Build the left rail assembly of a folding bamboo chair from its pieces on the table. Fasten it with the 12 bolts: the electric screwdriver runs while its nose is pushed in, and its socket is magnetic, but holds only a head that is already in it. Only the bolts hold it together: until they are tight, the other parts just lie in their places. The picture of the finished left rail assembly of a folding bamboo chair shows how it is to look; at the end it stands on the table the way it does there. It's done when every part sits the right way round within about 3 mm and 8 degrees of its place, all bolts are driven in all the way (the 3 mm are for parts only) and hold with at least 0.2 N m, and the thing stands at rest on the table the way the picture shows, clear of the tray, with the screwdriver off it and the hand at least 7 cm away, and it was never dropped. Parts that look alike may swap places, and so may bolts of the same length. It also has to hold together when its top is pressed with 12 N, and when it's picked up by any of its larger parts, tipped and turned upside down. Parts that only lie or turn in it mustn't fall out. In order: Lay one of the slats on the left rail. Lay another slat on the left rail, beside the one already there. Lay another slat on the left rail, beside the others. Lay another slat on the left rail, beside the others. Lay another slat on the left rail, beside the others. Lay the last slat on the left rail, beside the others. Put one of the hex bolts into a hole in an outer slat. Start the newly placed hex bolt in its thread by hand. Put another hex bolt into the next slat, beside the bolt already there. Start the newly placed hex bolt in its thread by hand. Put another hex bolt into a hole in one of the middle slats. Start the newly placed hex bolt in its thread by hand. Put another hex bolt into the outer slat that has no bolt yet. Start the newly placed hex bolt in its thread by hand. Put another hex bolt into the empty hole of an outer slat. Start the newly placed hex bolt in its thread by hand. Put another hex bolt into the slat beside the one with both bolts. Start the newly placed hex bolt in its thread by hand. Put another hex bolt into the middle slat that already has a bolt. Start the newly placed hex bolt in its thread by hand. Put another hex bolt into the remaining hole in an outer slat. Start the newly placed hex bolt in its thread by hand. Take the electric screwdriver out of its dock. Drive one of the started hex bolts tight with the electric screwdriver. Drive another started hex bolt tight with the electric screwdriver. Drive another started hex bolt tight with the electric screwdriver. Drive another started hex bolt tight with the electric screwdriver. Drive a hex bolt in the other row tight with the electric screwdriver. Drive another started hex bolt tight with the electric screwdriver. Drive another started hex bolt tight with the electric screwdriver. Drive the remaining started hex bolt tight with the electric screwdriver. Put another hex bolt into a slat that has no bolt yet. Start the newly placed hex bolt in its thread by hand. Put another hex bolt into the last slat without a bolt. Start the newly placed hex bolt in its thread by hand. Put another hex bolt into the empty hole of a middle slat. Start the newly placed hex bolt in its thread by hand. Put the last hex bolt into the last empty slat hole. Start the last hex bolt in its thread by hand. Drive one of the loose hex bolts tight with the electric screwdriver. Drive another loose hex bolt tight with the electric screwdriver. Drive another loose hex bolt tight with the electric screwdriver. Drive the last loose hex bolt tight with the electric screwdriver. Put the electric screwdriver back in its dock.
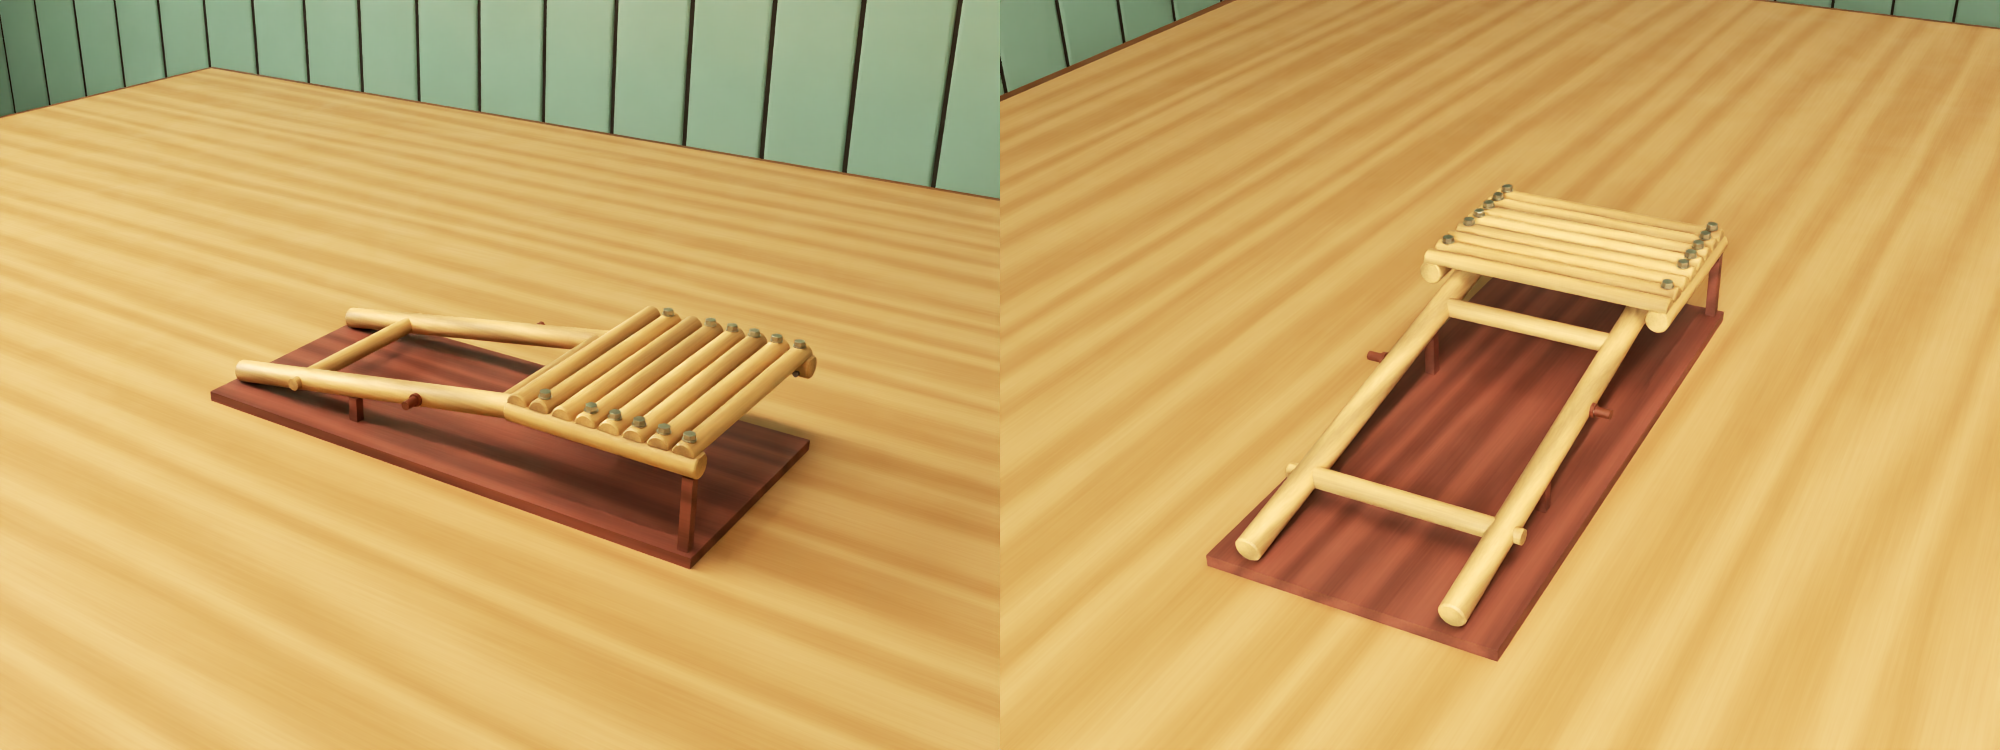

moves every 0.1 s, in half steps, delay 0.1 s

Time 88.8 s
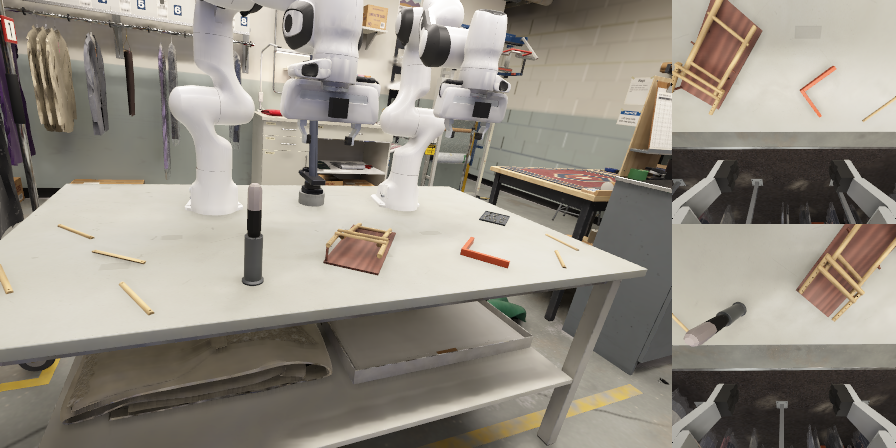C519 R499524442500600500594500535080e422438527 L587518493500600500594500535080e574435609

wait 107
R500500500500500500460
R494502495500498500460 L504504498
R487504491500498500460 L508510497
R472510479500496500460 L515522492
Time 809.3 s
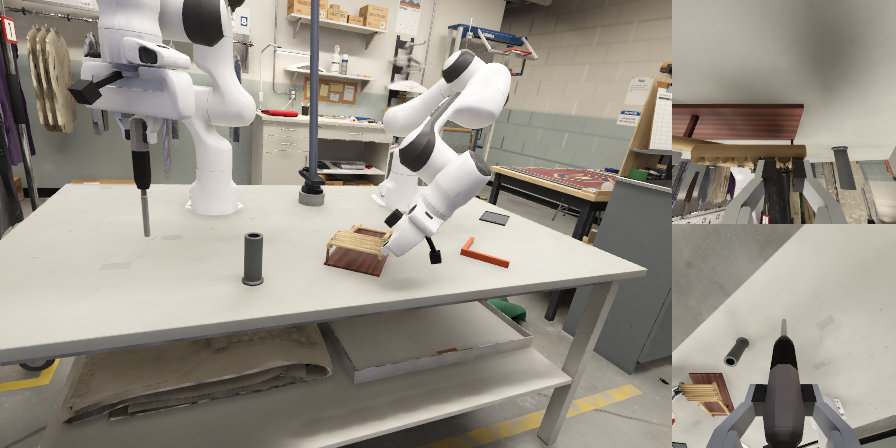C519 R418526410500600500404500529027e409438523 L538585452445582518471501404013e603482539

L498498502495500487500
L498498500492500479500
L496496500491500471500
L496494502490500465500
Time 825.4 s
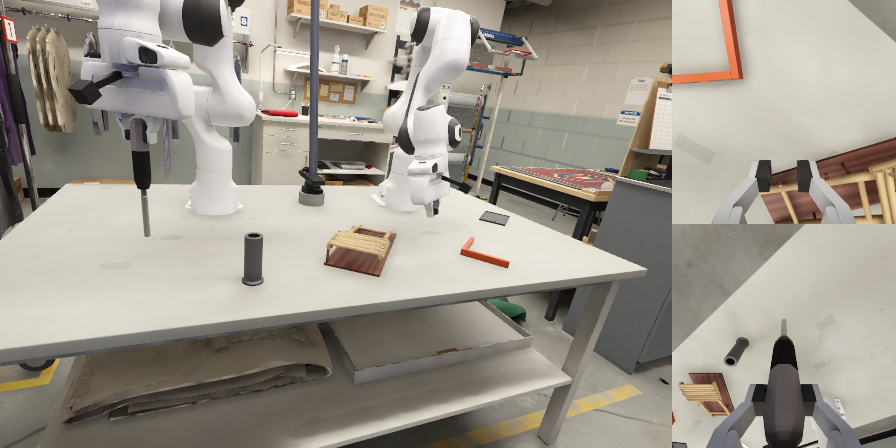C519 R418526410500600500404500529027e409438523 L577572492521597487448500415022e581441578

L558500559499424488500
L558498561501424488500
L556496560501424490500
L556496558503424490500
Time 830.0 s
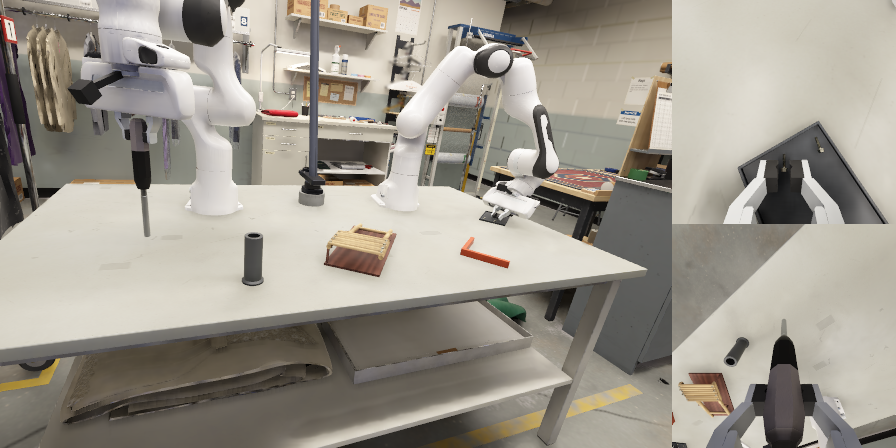C519 R418526410500600500404500529027e409438523 L665596582438570464450500587010e631459594

L500504500500498500500
L500504500500498500500
hold
L500502500
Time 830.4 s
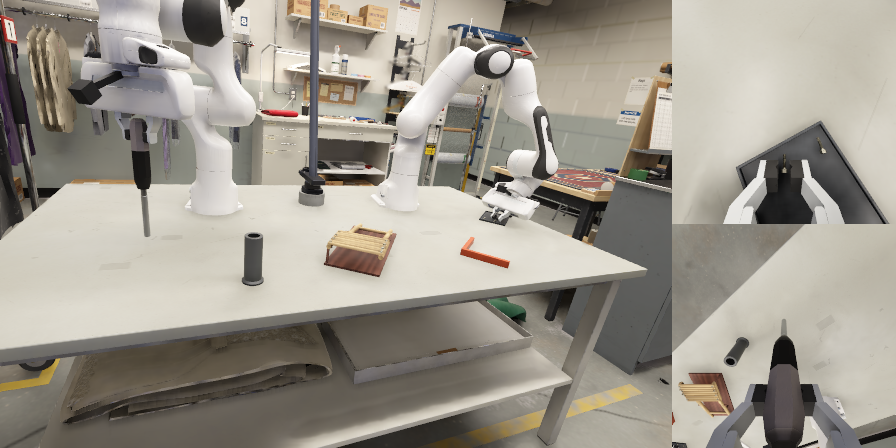C519 R418526410500600500404500529027e409438523 L665597582439570463449500586010e632459594

L500502500
L500502500
L500502500
hold
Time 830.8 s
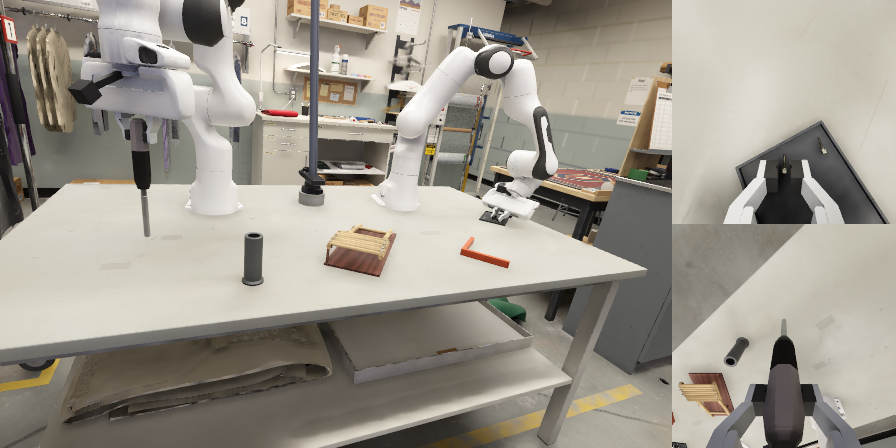C519 R418526410500600500404500529027e409438523 L665597582439570463448500586010e632460594

L500502500
L502502500
hold
L500502500
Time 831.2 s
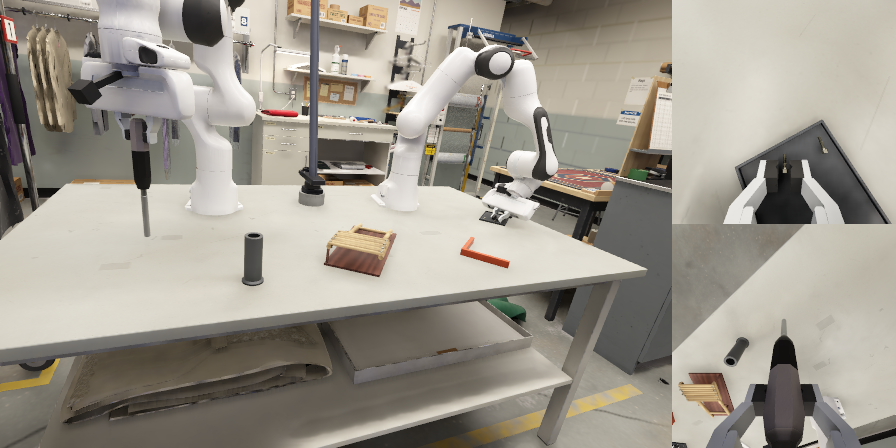C519 R418526410500600500404500529027e409438523 L665598582439570463448500586010e633460594

hold
L500504500
hold
L500500500
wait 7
L500500500500500500497
hold
hold
hold
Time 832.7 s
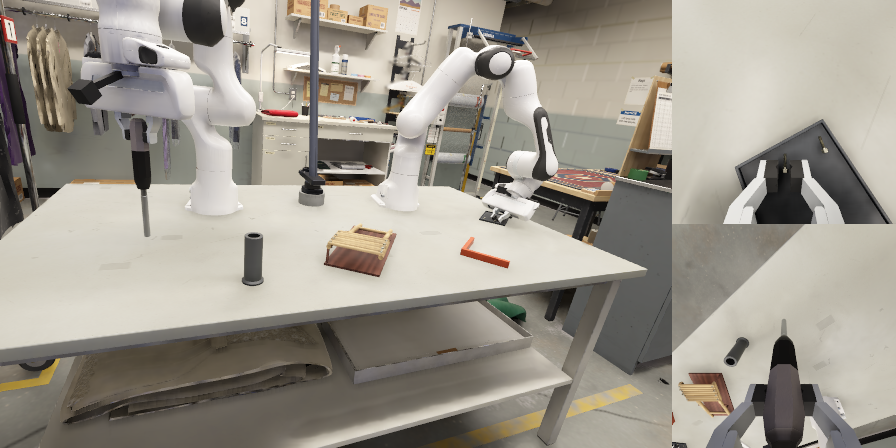C519 R418526410500600500404500529027e409438523 L665598582439570463448500586009e633460594

L500500500500500500497
hold
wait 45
L500496500
L500490500
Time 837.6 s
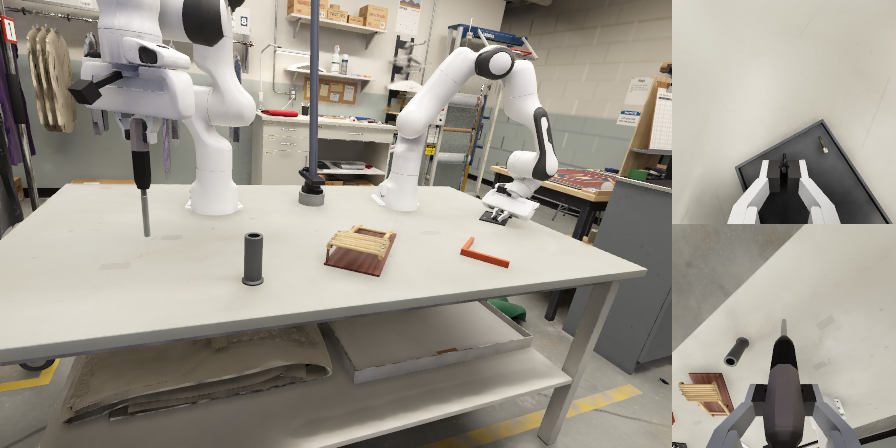C519 R418526410500600500404500529027e409438523 L665598582439570463448500586006e633460594

L498480498
L497468494500500498500
L495452487502500496500
L490438479503500494500
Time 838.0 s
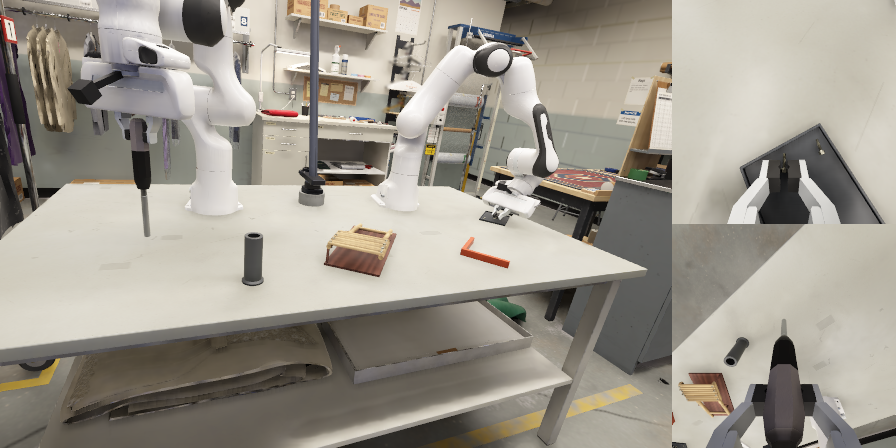C519 R418526410500600500404500529027e409438523 L665594582439571463448500586006e630457594

L485424468503500492500
L482416460505500492500
L481414450505500492500
L478422445507502491500
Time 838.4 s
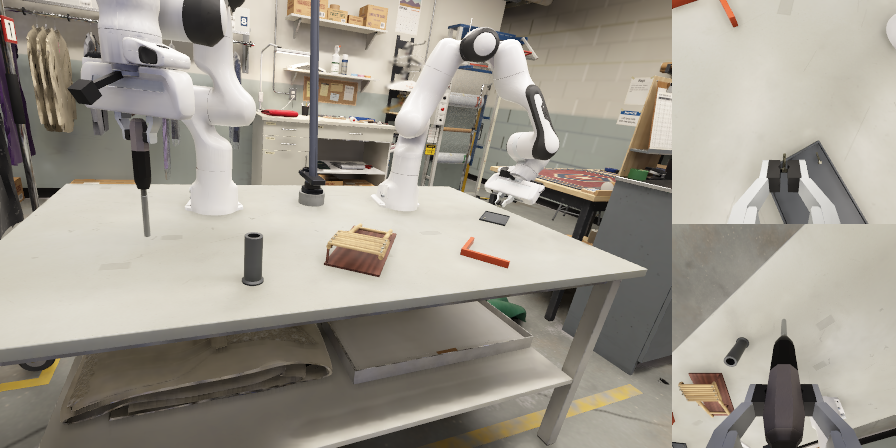C519 R418526410500600500404500529027e409438523 L662579575443575465448501585006e616447596

L474436439507502487500
L467452432508500485500
L456470423510500485500
L451484414510502483500
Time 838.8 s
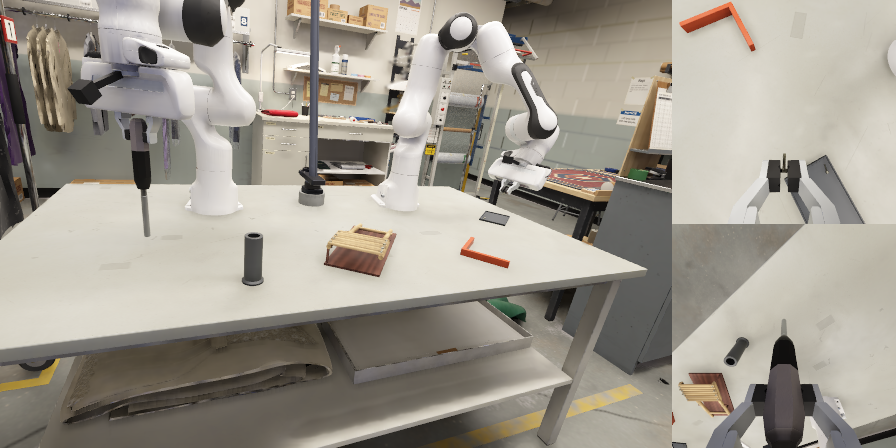C519 R418526410500600500404500529027e409438523 L657565563450581469448500585006e599439599

L452496408510502479500
L454500408511500477500
L452502408510500479500
L452502408510500479500
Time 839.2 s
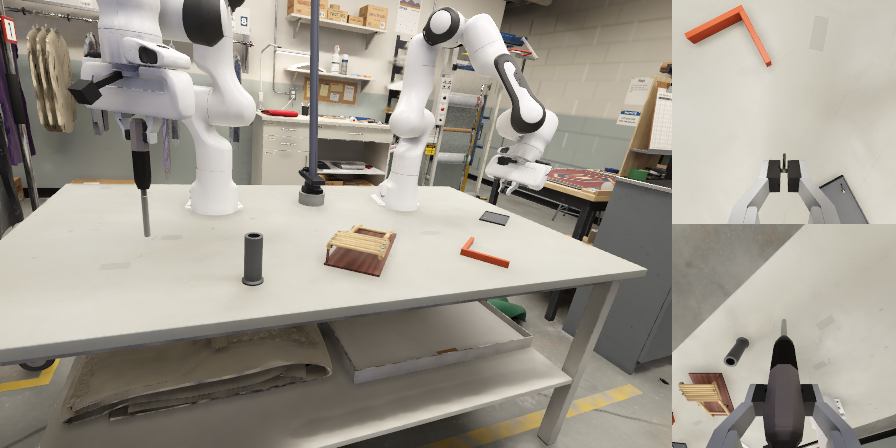C519 R418526410500600500404500529027e409438523 L647563544462590477448500586006e590437598

L452502406513502477500
L450502404513502477500
L448502404511500477500
L448500406511500475500
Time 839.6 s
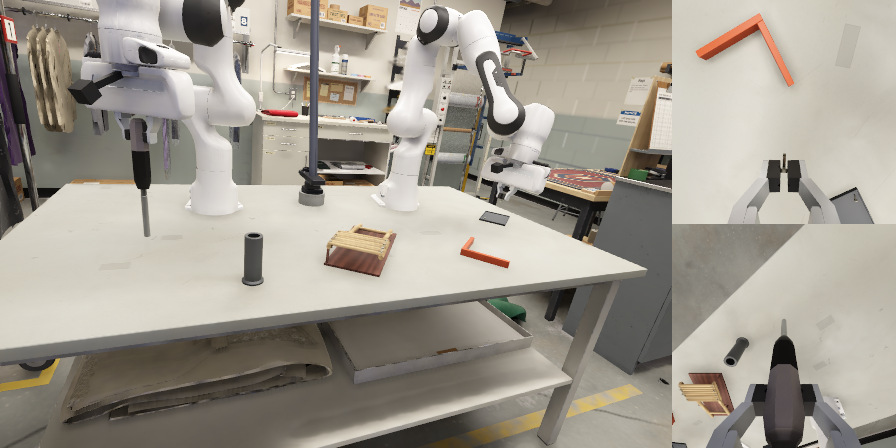C519 R418526410500600500404500529027e409438523 L638564525476596486449499586006e587437594

L448498408513502475500
L450500408513502475500
L448500408513500475500
L445500410513502475500
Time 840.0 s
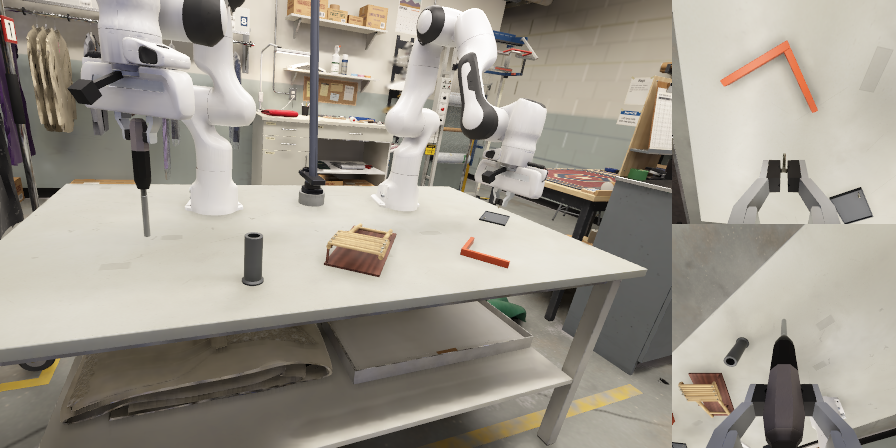C519 R418526410500600500404500529027e409438523 L627564505494600496449500586006e587439587

L443500411513504473500
L448502424513504477500
L459502447508502483500e484516458
L473500467505502487500e463510468
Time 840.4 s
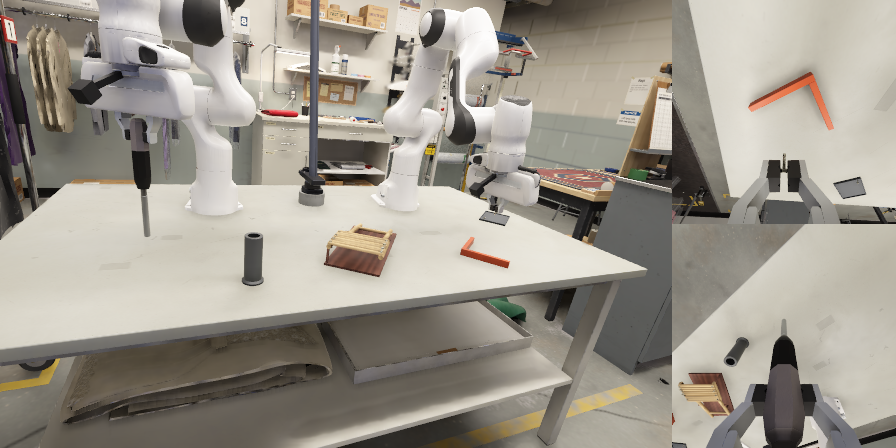C519 R418526410500600500404500529027e409438523 L616564487512599507450500587006e589443576

L475498473505502488500e449508470
L475496473505502488500e445510472
L473496471505504488500e443514472
L464496462508504485500e427522464
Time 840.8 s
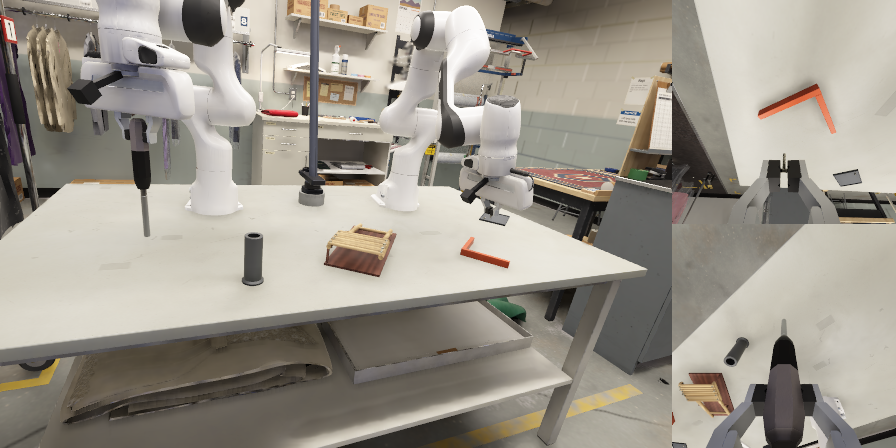C519 R418526410500600500404500529027e409438523 L611564480520597512451500587006e580445569

L451496450510506479500e412532458
L440494445511508475500e404540459
L434494445511512475500e407546464
L423498447511516475500e411550468
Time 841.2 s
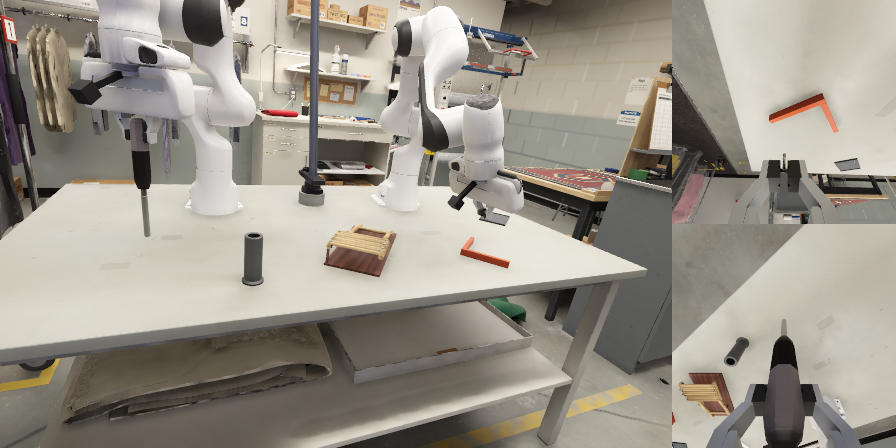C519 R418526410500600500404500529027e409438523 L601563471533593517454500589006e564451561

L409504448509518477500
L402506453506522481500e425548484
L402500459504524484500e420548497
L401496469503526488500e414546511
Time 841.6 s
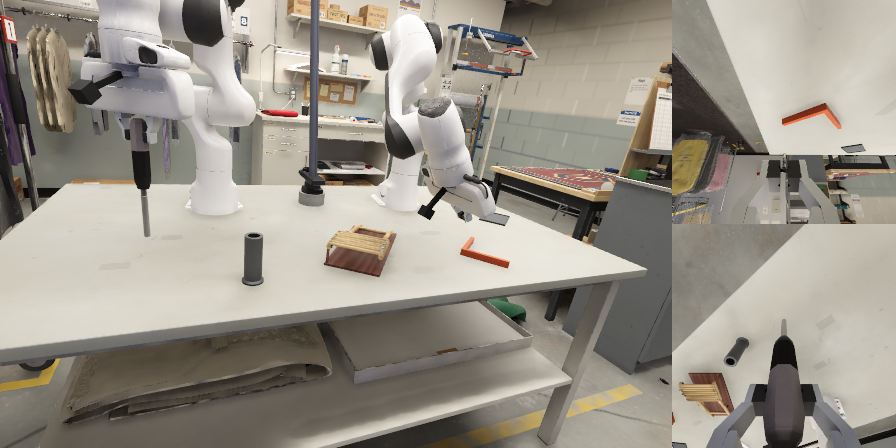C519 R418526410500600500404500529027e409438523 L584563459549585517466501594006e547461555

L398498479501526492500e417542521
L394502491501526494500e427536528
L393502501500526496500
L394502509500526498500
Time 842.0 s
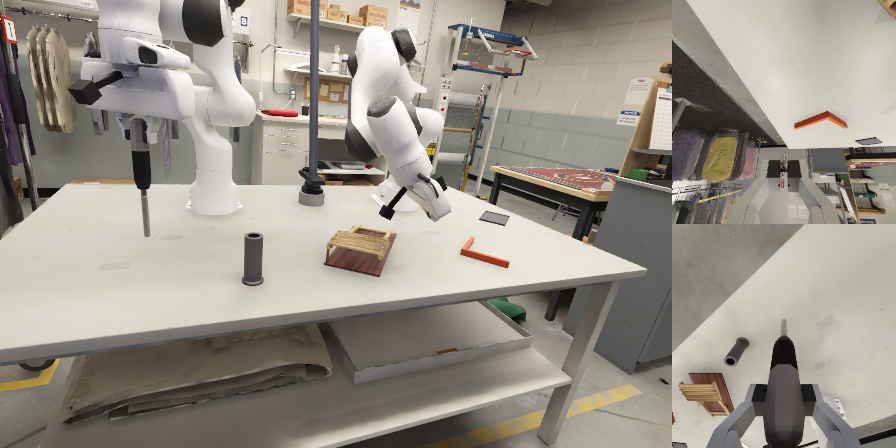C519 R418526410500600500404500529027e409438523 L562562454557582509484500599006e531469559

L396502515500526500500
L395504521500526500500
L396502527500524500500
L396500531500524500500
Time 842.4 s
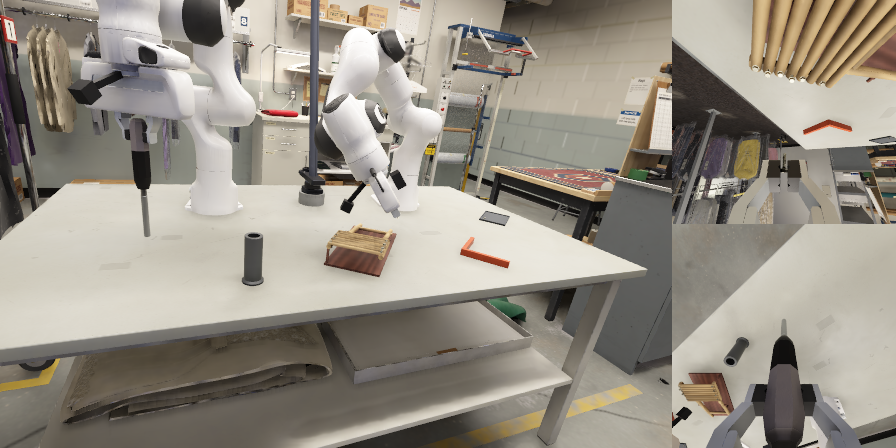C519 R418526410500600500404500529027e409438523 L543563456558581500500500600006e525469565

L398504533500522500500e476500536
L406512532500520500500
L420524530500518500500
L437530523500516500500
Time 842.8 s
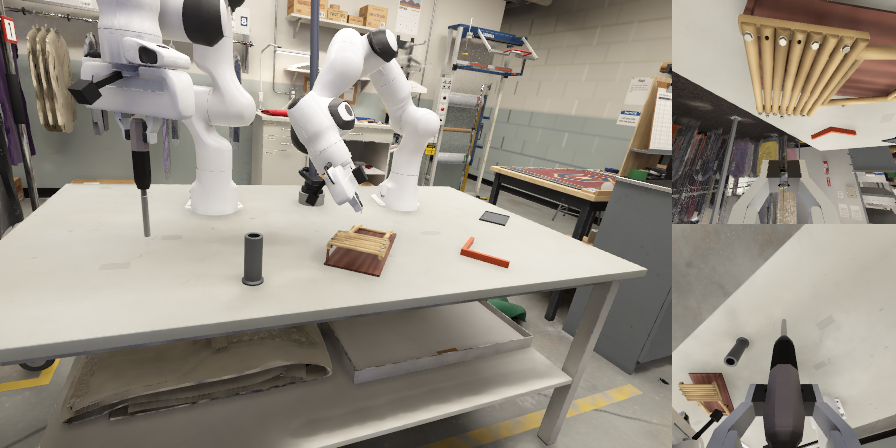C519 R418526410500600500404500529027e409438523 L519564463557581489519500598006e520469572

L453534521500512500500e474522519
L468532517500508500500e472524519
L483526510
L496516502
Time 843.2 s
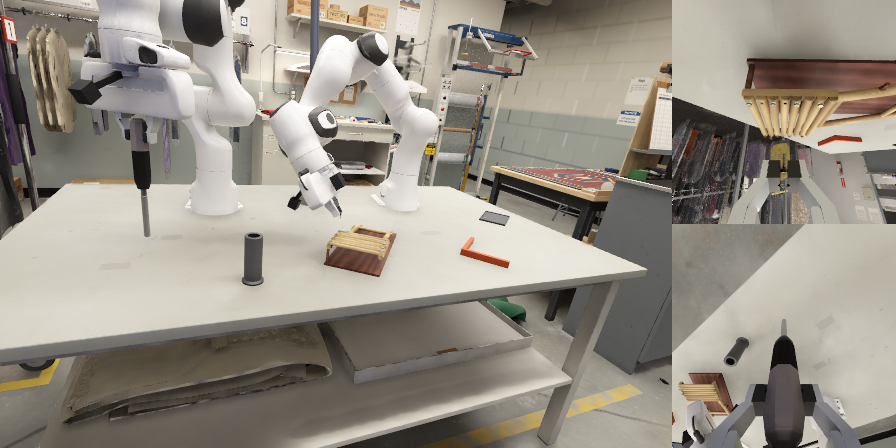C519 R418526410500600500404500529027e409438523 L508571467556581483528500596006e515473576

L498508500
hold
hold
hold
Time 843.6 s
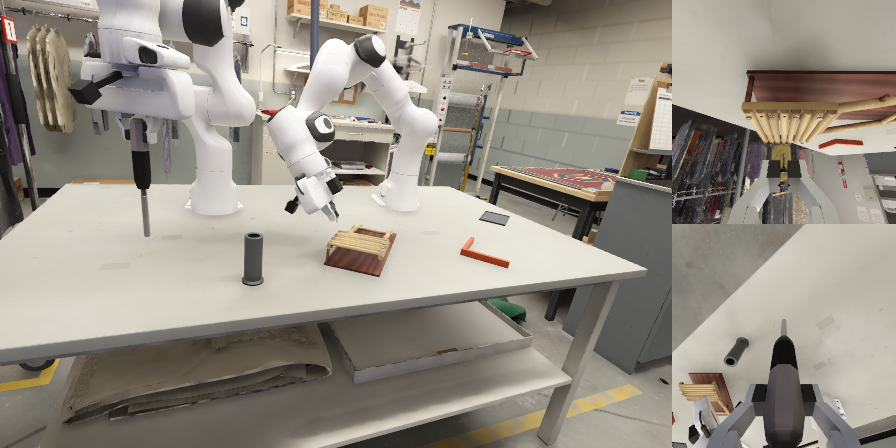C519 R418526410500600500404500529027e409438523 L507573467556581483528500596006e514474576

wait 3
L500502500
L500506500
L500516500
L498526502e488518501
L498532502e481526504
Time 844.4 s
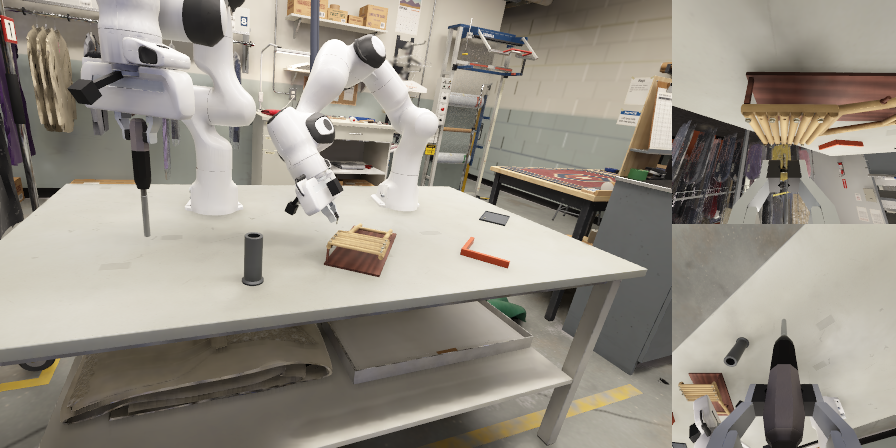C519 R418526410500600500404500529027e409438523 L507574467556581483528500596006e514475575

L496530502
L500524500e488520503
L500518500
L500512500500502500500
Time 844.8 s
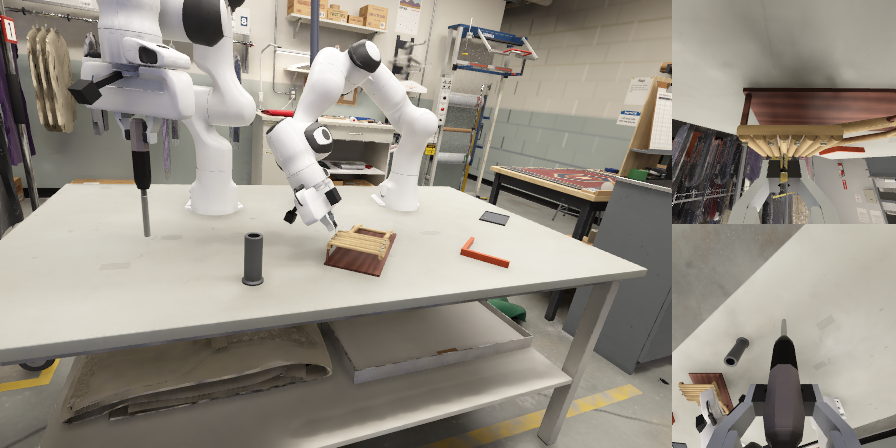C519 R418526410500600500404500529027e409438523 L507580468556581483528500596006e510480575

L500506500
hold
hold
hold
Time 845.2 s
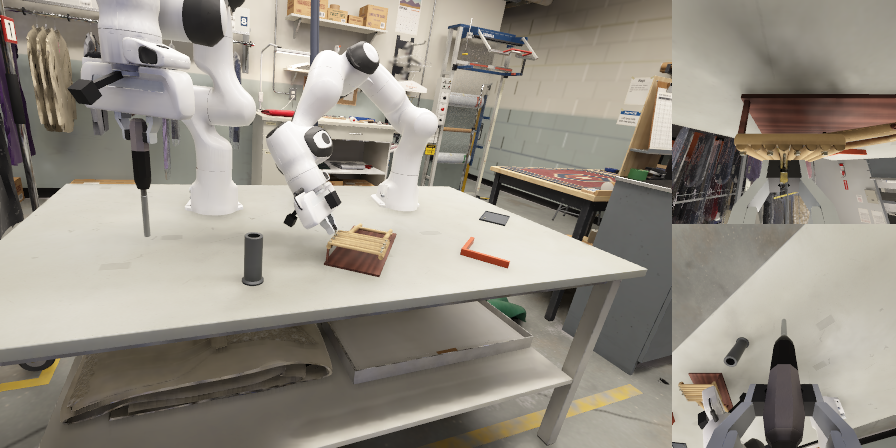C519 R418526410500600500404500529027e409438523 L507582468556581483529500596006e510481575

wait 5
L500500498
hold
hold
L500502500
L500502498
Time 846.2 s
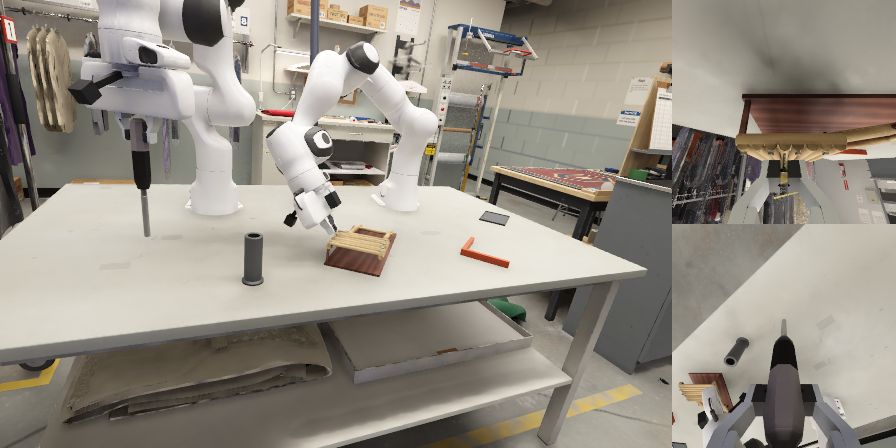C519 R418526410500600500404500529027e409438523 L507582467556581483529500596006e510481575

L500504498
hold
L500502502
hold
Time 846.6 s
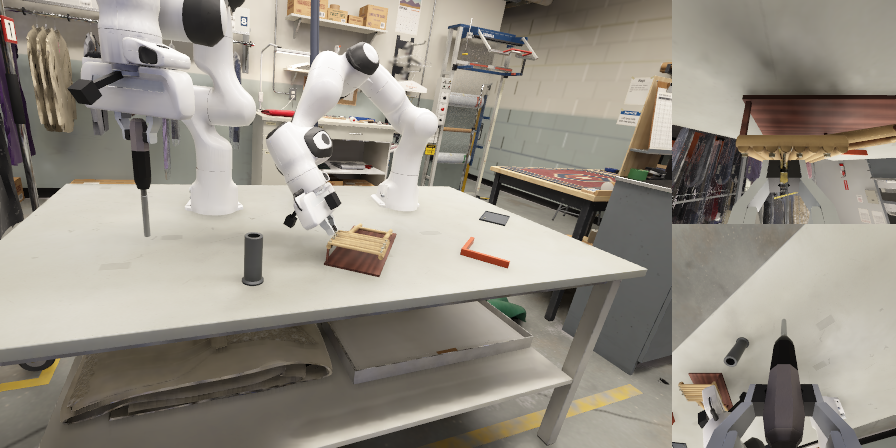C519 R418526410500600500404500529027e409438523 L507582467556581483529500596006e510481575

hold
hold
L500502500
hold
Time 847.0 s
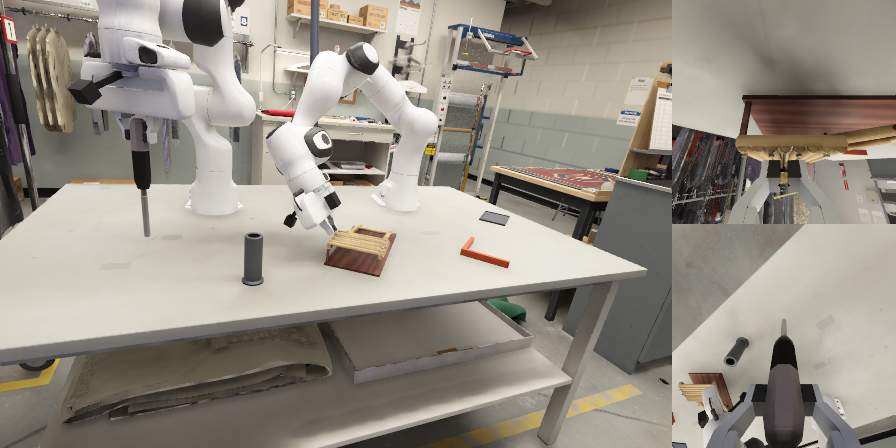C519 R418526410500600500404500529027e409438523 L507582467556581483529501596006e510481575

hold
hold
L500504500
hold
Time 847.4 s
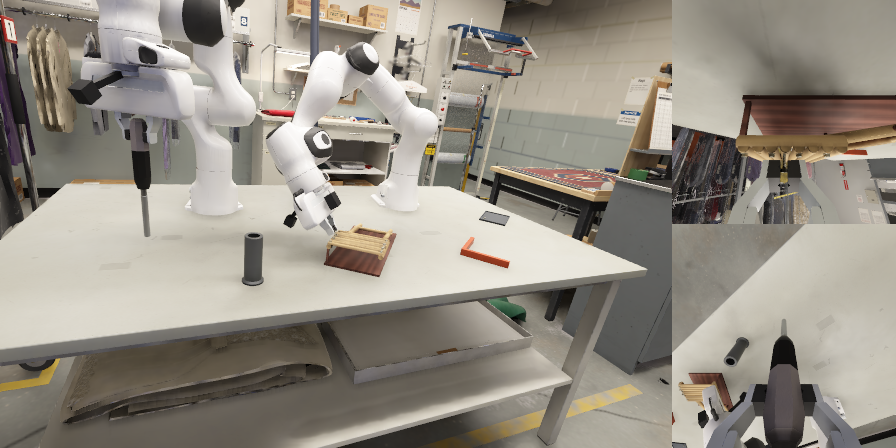C519 R418526410500600500404500529027e409438523 L507582467556581483529500596006e510481575

hold
hold
hold
hold
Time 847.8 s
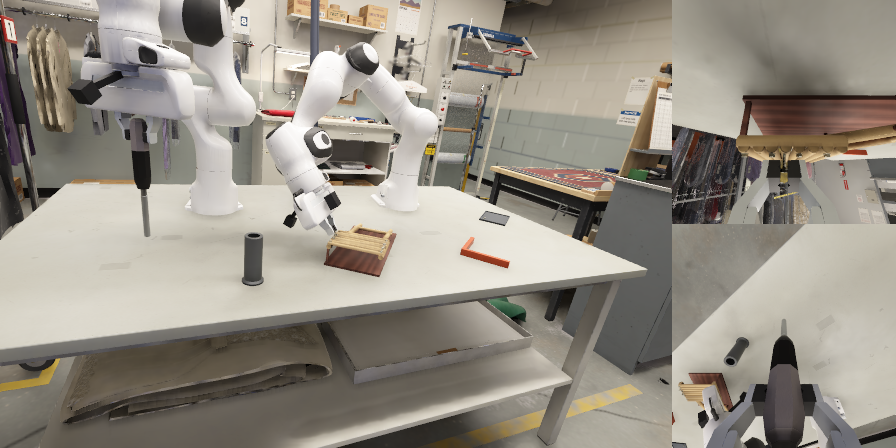C519 R418526410500600500404500529027e409438523 L507582467556581483529500596006e510481575

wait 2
L500502502
L500498500
hold
L500498500
L500500502
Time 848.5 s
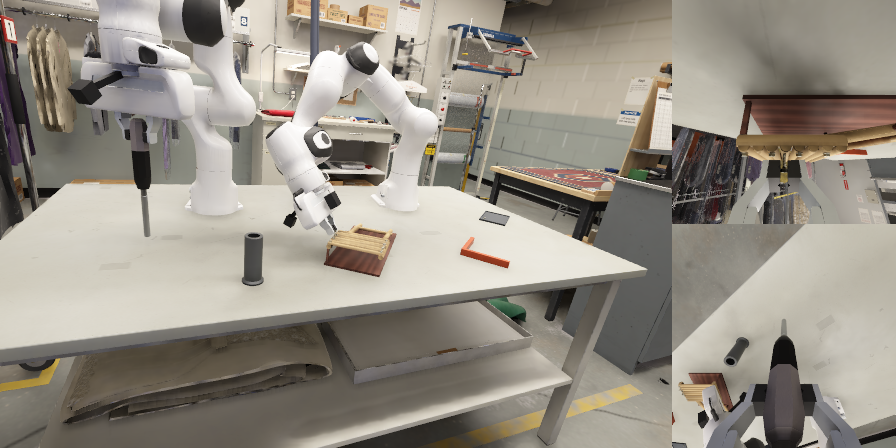C519 R418526410500600500404500529027e409438523 L507582467556581483529500596006e510481575

L502502502
L502504500
hold
L500502500
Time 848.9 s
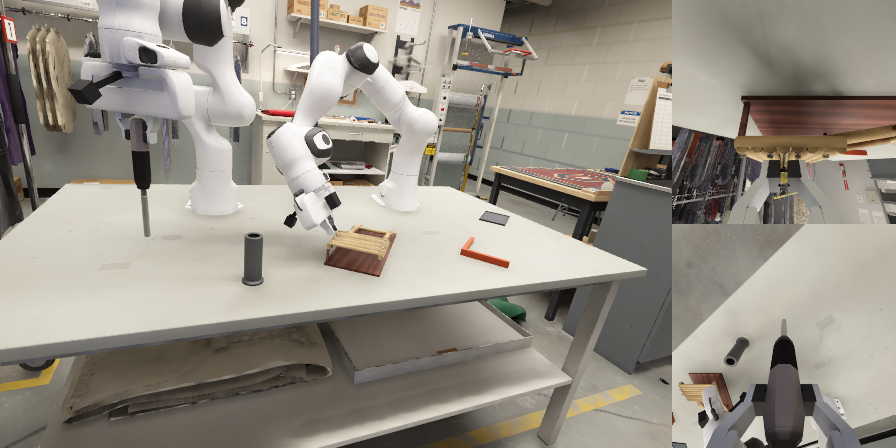C519 R418526410500600500404500529027e409438523 L507583467556581483529500596006e510481575

hold
L502502500
hold
hold
hold
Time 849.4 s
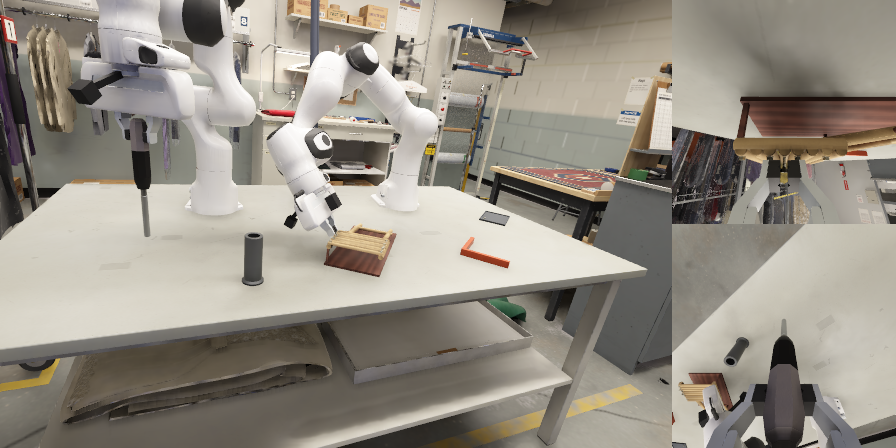C519 R418526410500600500404500529027e409438523 L507583468556581483529500596006e510481575

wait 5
L498502500
hold
L500504500
hold
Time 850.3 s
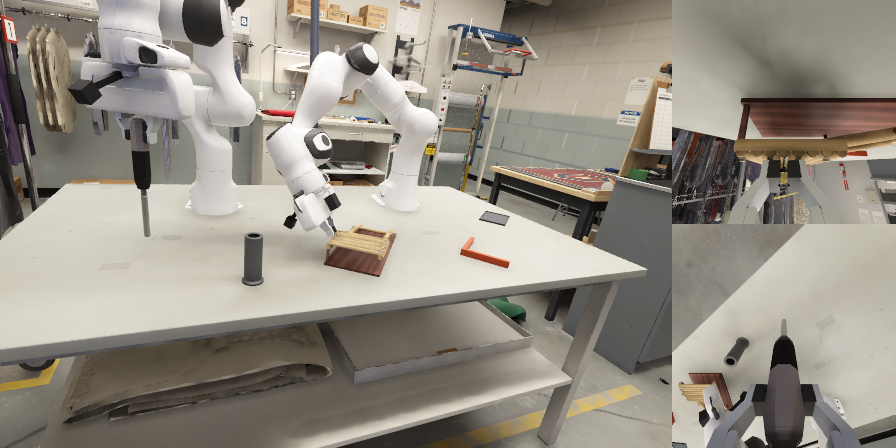C519 R418526410500600500404500529027e409438523 L507583468556581483529500596006e510481575

L500504500
L500504500
hold
hold
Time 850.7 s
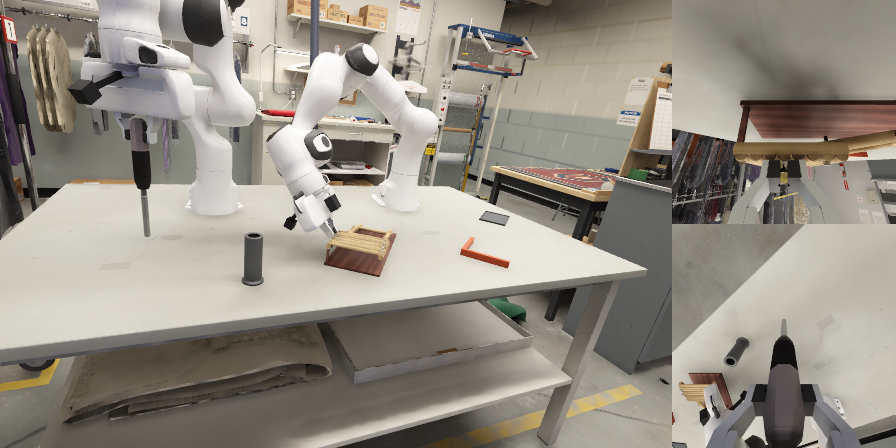C519 R418526410500600500404500529027e409438523 L507584467556581483529500596006e509482575

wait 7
L500502500500500500507
L500500500
hold
hold
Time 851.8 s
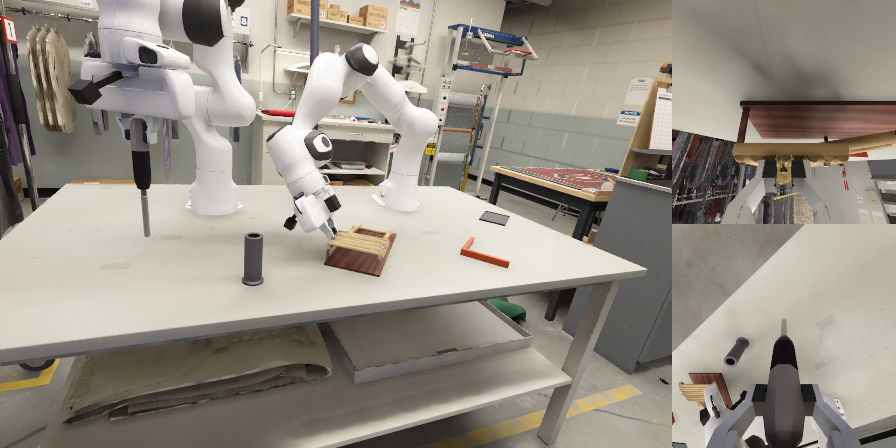C519 R418526410500600500404500529027e409438523 L507584467556581483529500596013e509482575

L500500500500500502500
L500498500501500506500
L502498498503500510500
L504496498506500519500
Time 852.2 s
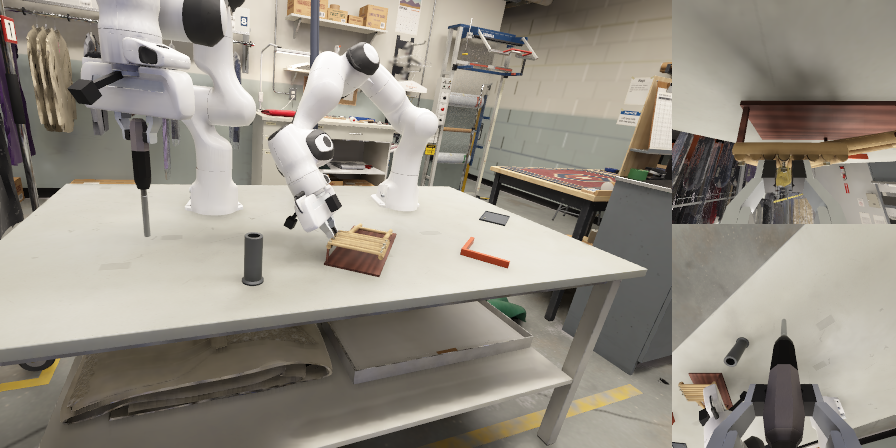C519 R418526410500600500404500529027e409438523 L507584467553583483529501596013e510481574

L506498501509500527500
L504496498512500534500
L504496498514498538500
L502496500514498540500
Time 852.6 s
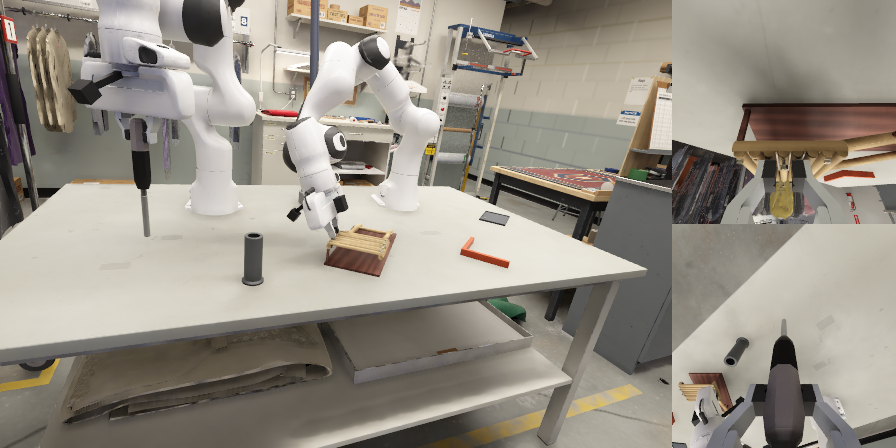C519 R418526410500600500404500529027e409438523 L508584467536593489529500596013e516475571

L502496500512500539500
L500500500510498537500
L500498498510494533500
L500500500509492525500
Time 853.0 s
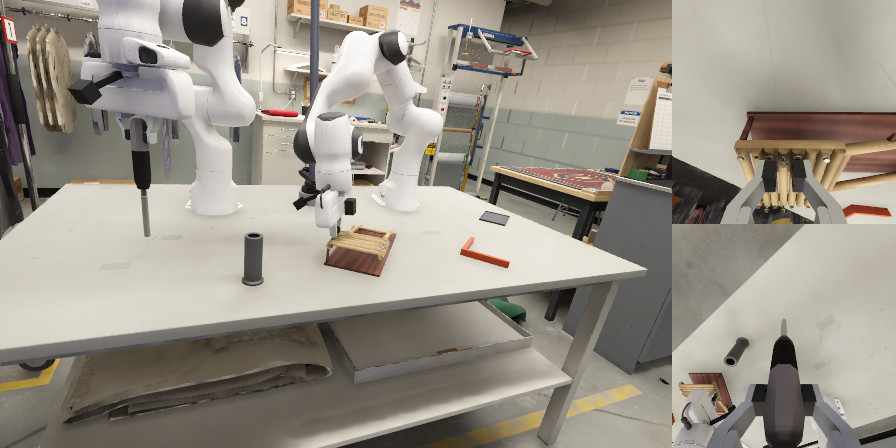C519 R418526410500600500404500529027e409438523 L508583467510599497528500596013e527467565

L500498498504492517500
L498502500503494508500
L498500498502496504500
hold
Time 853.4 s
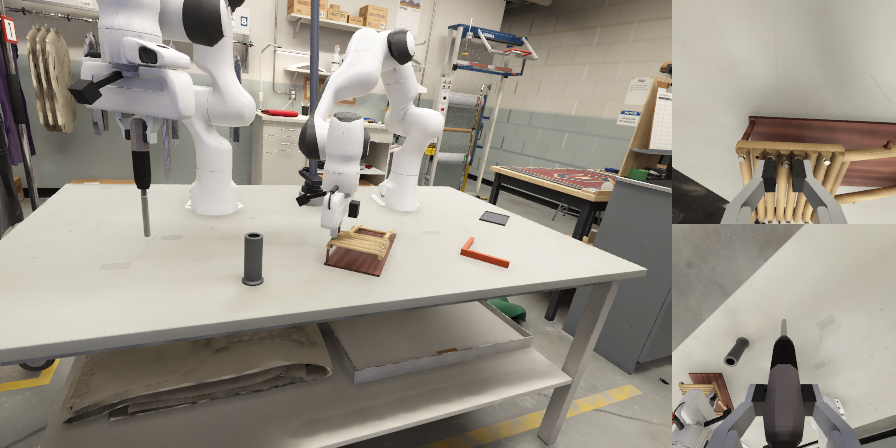C519 R418526410500600500404500529027e409438523 L508583467500600500523500597013e531466562

hold
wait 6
L500502502
hold
hold
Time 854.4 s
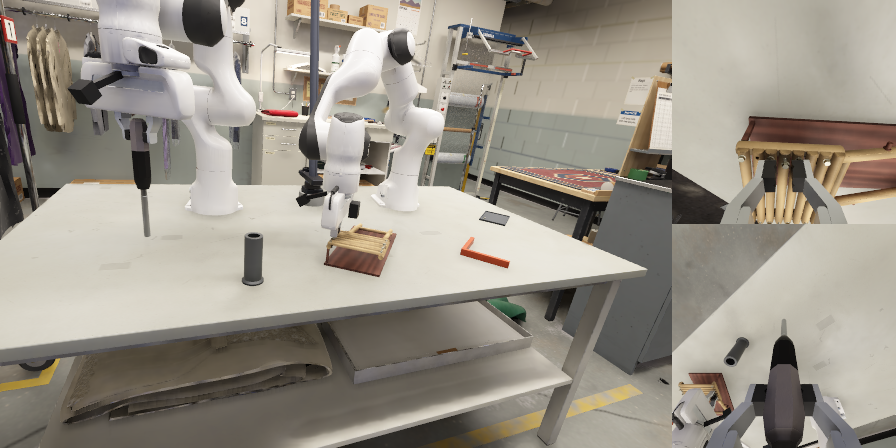C519 R418526410500600500404500529027e409438523 L508583467499600500522500597013e531466562

L500500500500500500497
L500500500500500500496
L500500500500500500508
L500500500500500500497
hold
